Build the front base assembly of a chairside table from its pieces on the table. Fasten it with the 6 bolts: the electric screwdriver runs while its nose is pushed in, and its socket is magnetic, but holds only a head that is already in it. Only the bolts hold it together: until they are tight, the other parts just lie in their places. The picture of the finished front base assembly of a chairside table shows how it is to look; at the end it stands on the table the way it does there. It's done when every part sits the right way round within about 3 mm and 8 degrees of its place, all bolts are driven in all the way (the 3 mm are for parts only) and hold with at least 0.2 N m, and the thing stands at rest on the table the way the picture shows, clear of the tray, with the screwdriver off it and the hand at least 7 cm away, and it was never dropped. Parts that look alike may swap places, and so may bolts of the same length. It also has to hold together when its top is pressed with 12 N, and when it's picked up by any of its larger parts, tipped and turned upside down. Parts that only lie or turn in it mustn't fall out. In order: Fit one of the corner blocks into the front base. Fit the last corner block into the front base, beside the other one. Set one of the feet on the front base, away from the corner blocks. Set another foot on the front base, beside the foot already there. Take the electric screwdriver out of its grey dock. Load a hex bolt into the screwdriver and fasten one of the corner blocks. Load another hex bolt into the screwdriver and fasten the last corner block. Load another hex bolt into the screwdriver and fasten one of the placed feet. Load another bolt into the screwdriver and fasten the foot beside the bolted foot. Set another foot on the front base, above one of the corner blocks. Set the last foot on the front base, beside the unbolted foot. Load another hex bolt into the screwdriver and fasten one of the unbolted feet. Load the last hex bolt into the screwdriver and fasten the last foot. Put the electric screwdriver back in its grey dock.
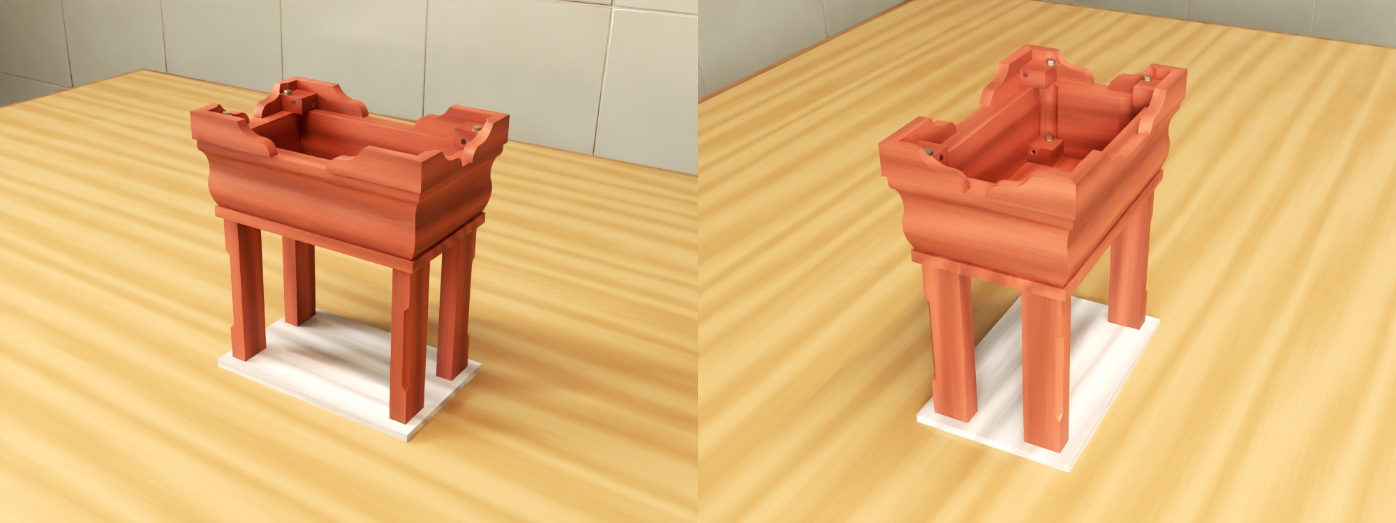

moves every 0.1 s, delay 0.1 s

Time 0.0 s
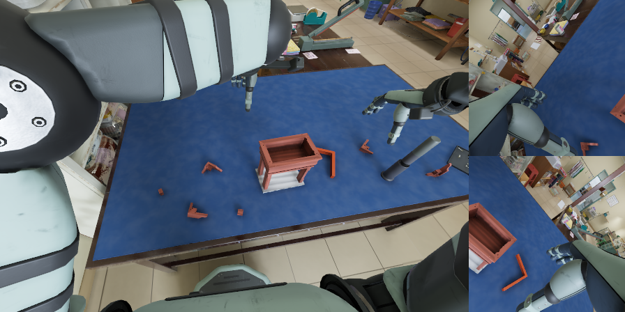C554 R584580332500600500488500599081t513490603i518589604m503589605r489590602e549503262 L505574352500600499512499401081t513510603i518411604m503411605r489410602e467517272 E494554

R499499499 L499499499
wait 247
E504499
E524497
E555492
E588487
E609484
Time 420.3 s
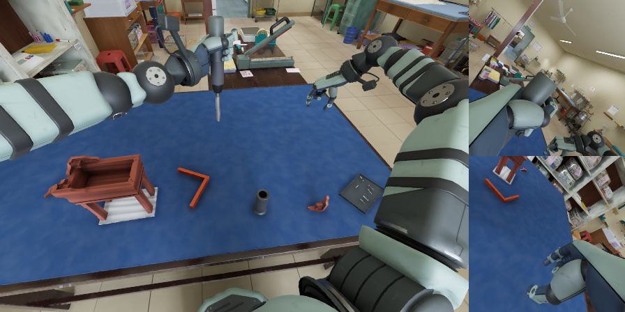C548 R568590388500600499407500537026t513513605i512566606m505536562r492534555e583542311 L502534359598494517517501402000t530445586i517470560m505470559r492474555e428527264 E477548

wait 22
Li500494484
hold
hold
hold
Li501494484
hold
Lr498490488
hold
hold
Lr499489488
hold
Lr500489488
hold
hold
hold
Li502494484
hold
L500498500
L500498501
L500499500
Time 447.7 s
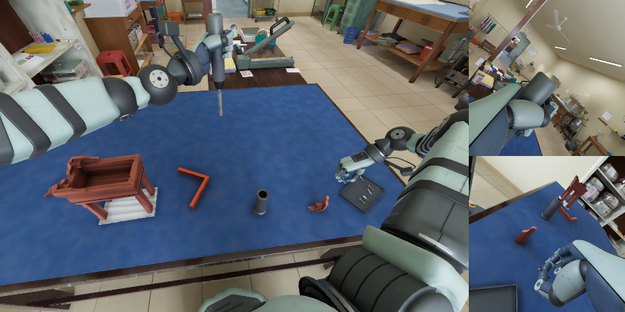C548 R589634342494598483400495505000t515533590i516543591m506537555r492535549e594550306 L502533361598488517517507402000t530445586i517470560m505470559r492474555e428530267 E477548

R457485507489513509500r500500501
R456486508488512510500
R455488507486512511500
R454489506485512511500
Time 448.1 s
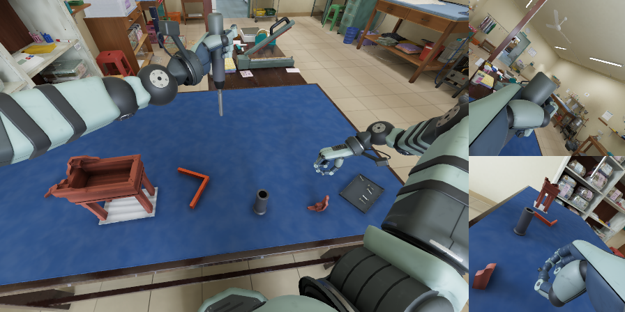C548 R569628346477592468405485526000t515533590i516543591m506537556r492535550e592547306 L502533361598488517517507402000t530445586i517470560m505470559r492474555e428530267 E477548

R454490507483511512500
R454491507481511513500
R455492507480510513500m500500501
R455493507479509513500
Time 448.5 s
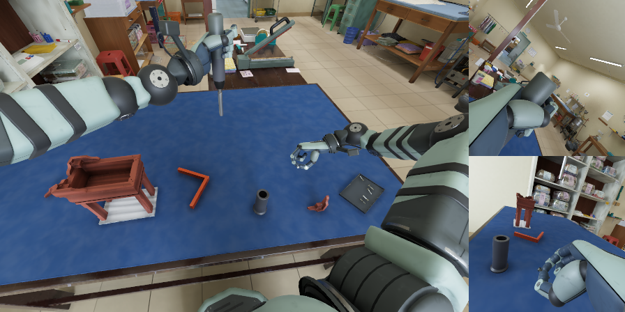C548 R548623348455574450414479547000t515533590i516543591m506537556r492535550e595553307 L502533361598489517517507402000t530445586i517470560m505470559r492474555e428530267 E477548

R457493507478507513500
R459493506478506513500
R460494505478506512500
R460495504478505512500
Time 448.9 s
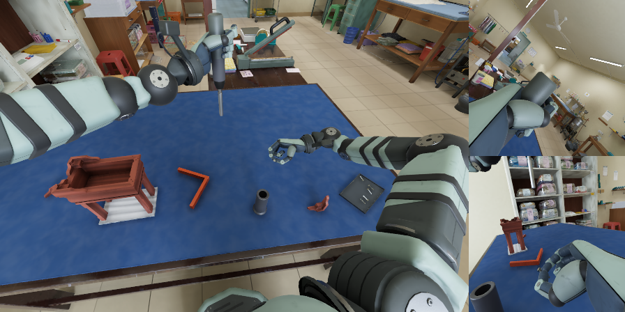C548 R529619351438543435423482562000t514533590i516543591m506537556r492535550e596567310 L502533361598489517518507402000t530445586i517470560m505470559r492474555e428530267 E477548

R459495504477504512500
R457495506476503512500
R455494506477502513500t500502500
R453494505477501513500 Lt498494496
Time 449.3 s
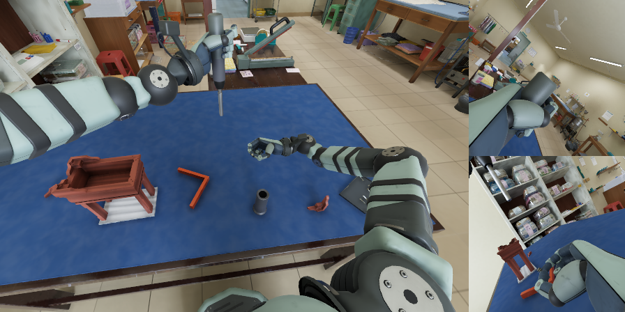C548 R510616354430507429429493570000t514533590i516543591m506537556r492535550e590582315 L503533361598489517518507402000t530445586i517470560m505470559r492474555e428530267 E477548

R456491504480500511500
R460489504484500508500i501497498 Lr500489489
R470489503489500505500
R480490501495500503500
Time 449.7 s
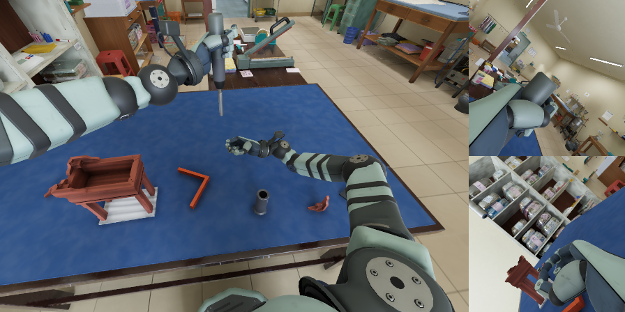C548 R492612356431477431429503570000t514533590i516544592m506537556r492535550e578594320 L503533361598488517517507402000t530445586i517470560m505470559r493474555e428530267 E477548

R490493500
R496496499
hold
hold
Lr499489489
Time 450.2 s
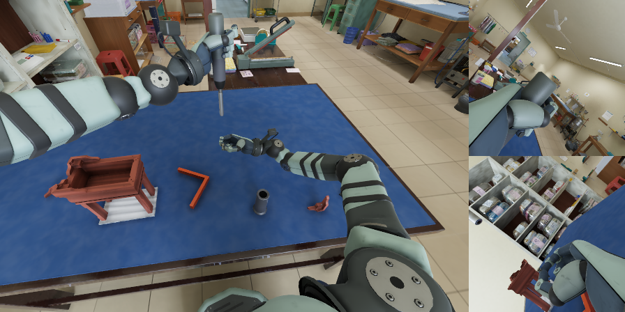C548 R488609357432474432429504570000t514533590i516543592m506537556r492535550e575594321 L503533361598489517517507402000t530445586i517470560m505470559r493474555e428530267 E477548

Rt501502499
hold
hold
hold
hold
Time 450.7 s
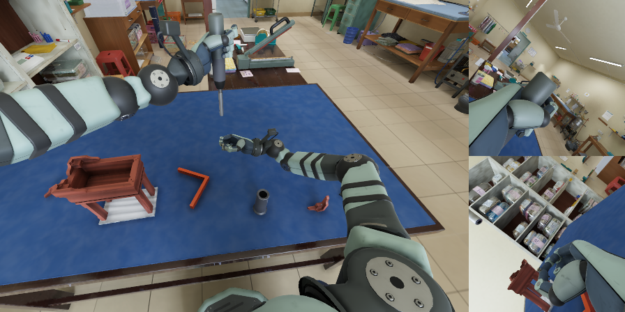C548 R488609357432474432429504570000t515533590i516543592m506537556r492535550e575594321 L503533361598488517517507402000t530445586i517470560m505470559r493474555e428530267 E477548

hold
hold
hold
hold
Lm500491486r498489488
hold
hold
hold
Lt499494496
hold
Lr500489489
hold
hold
hold
hold
hold
hold
hold
hold
Lt499494497
hold
hold
hold
Lr499489489
hold
Lt498494495
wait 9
R500494498
R500488498499501501500
R500480499499502502500
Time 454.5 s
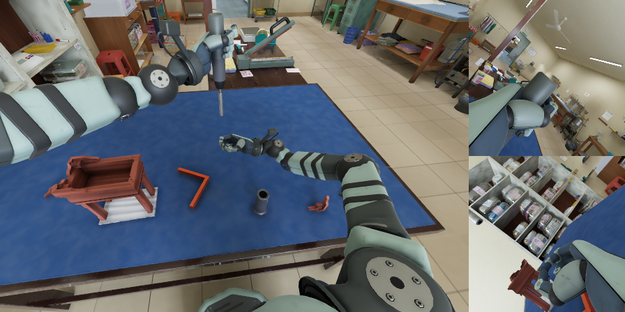C548 R488609357432474432429504570000t515533590i516543592m506537556r492535550e576594321 L503533361598488517517507402000t530445585i517470560m504470559r492474555e428530267 E477548

R500473499499502502500
R501468499498502502500
R500467499498502503500 Lt499494497
R500470499
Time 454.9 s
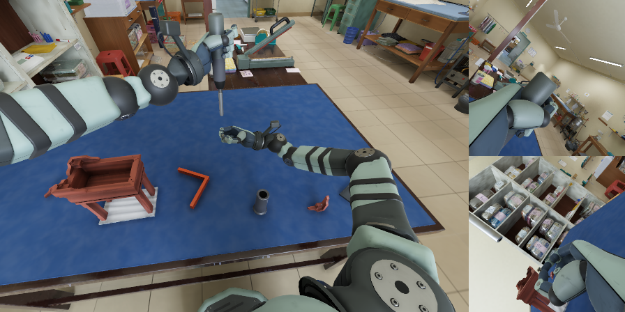C548 R489598357431470435431503572000t515533590i516543592m506537556r492535550e580588321 L503533361598488517517507402000t530445585i517470560m504470559r492474555e428530267 E477548

R500474499499501502500
R499480499
R499486499
R499492498 Lm501491486
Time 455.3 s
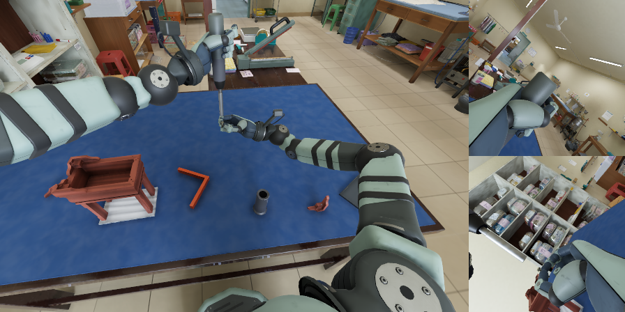C548 R489587358431466436432502573000t515533590i517543591m506537556r492535550e582583320 L503533361598488517517507402000t530445586i517470560m504470559r492474555e428530267 E477548

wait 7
Lt498493495
hold
hold
hold
hold
Lm500492486
hold
hold
hold
hold
hold
hold
Li502493485
Lt499494496
hold
R500498498i500497499
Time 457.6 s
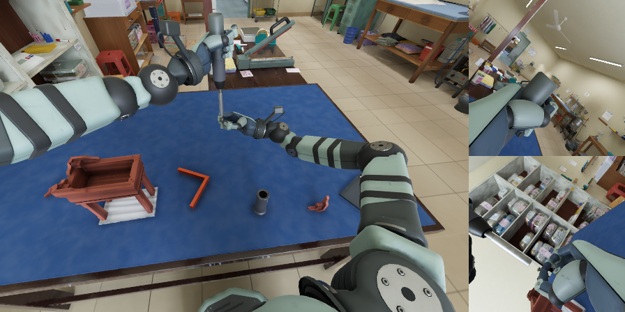C548 R488585358431466436432502573000t515533590i517543591m506537556r492535550e583582320 L503533361598488517517507402000t530445585i517470560m505470559r492474555e428530267 E477548

R500496498
R499494498
R499494498
R499494498
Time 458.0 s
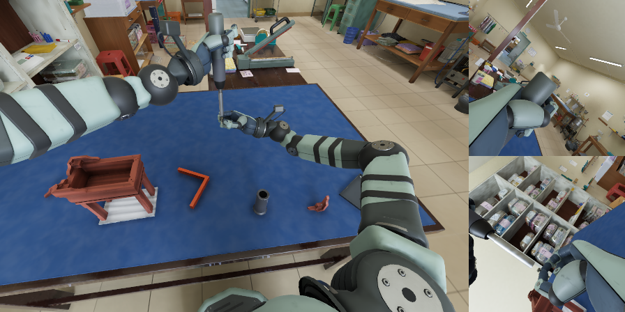C548 R488584358431466436432502573000t515533590i516543592m506537556r492535550e583581320 L503533361598488517517507402000t530445585i517470560m505470559r492474555e428530267 E477548

R499495498
R499496498
R500497499
R500497499 Li501493485
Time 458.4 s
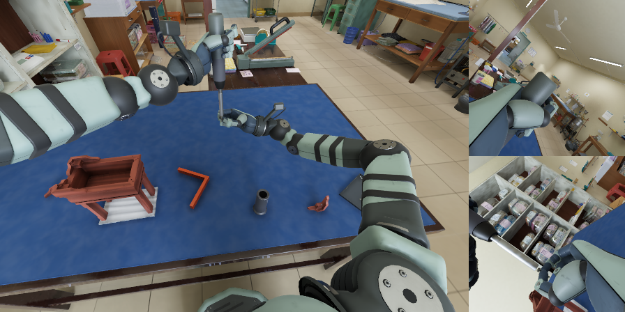C548 R488582358431466436432502573000t515533590i516543592m506537556r492535550e583581320 L503533361598488517517507402000t530445585i517470560m505470559r492474555e428530267 E477548

R499497498
hold
R499498498500500499500 Lt498494496
R499498498501500498500
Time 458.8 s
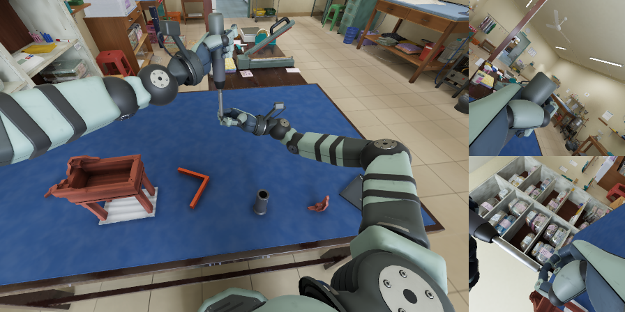C548 R488582358430466436432503573000t515533590i516543592m506537556r492535550e583580320 L503533361598489517517507402000t530445585i517470560m505470559r492474555e428530267 E477548

R500498498503500496500
R500498498503500494500
R500498498504500493500
R500498498505498492500
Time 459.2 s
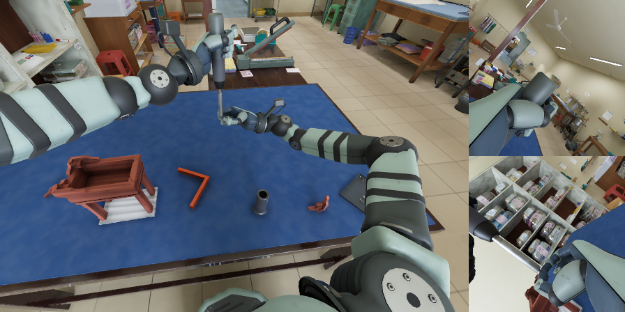C548 R488581358428473435432505573000t515533590i516543592m506537556r492535550e584577319 L503533361598489517517507402000t530445585i517470560m505470559r492474554e428530267 E477548

R500498499504493493500
R500498500503492495500
R500498499502500497500
R500498498501510499500
